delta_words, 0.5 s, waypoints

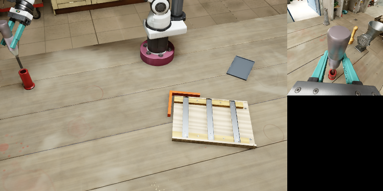R -521 662 872, -35 55 -76, -91 0 42, 36. Camera 1668, 0 74 67, 100 0 0

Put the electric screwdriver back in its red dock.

R right 1 down 14 close 36
